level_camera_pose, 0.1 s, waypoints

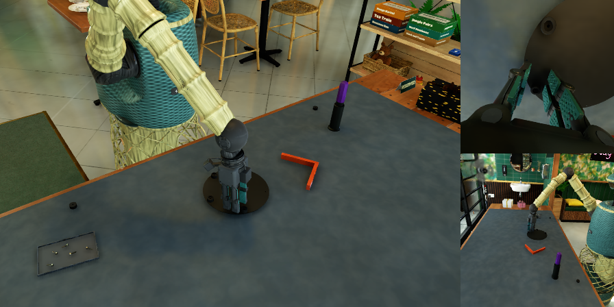R 36 790 792, 8 100 -4, 50 -1 87, 33. Camera 830, 2 61 79, 100 -3 0
R509698448508600496550499587033

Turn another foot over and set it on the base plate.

R501694448500600500551500586033
